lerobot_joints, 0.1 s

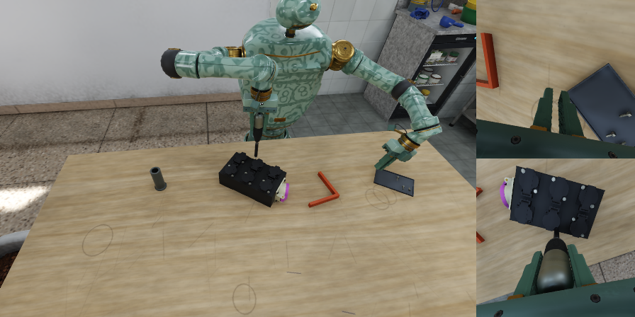R joints 128 45 -96 119 -109 111 48, 443 -173 249, 6 -1 -100, -16 -99 0, 34. L joints 68 58 -53 90 125 -103 57, 535 317 78, 0 -39 -92, 0 92 -39, 10. Torso joints 225. Base. Camera 1116 -328 797, -69 8 -72, 12 99 1
{"right_j1.pos": 127.8, "right_j2.pos": 44.7, "right_j3.pos": -96.4, "right_j4.pos": 119.3, "right_j5.pos": -108.7, "right_j6.pos": 110.5, "right_j7.pos": 47.5, "right_grip.pos": 31, "left_j1.pos": 67.7, "left_j2.pos": 58.4, "left_j3.pos": -53.0, "left_j4.pos": 90.3, "left_j5.pos": 125.4, "left_j6.pos": -103.2, "left_j7.pos": 57.3, "left_grip.pos": 9, "t1.pos": 225.5, "forward.pos": 0.0, "left.pos": 0.0, "turn_left.pos": 0.0}

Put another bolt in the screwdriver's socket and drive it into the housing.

{"right_j1.pos": 127.6, "right_j2.pos": 44.6, "right_j3.pos": -96.4, "right_j4.pos": 119.5, "right_j5.pos": -108.9, "right_j6.pos": 110.3, "right_j7.pos": 47.8, "right_grip.pos": 22, "left_j1.pos": 70.8, "left_j2.pos": 56.9, "left_j3.pos": -54.3, "left_j4.pos": 86.3, "left_j5.pos": 122.3, "left_j6.pos": -111.9, "left_j7.pos": 46.8, "left_grip.pos": 9, "t1.pos": 225.6, "forward.pos": 0.0, "left.pos": 0.0, "turn_left.pos": 0.0}
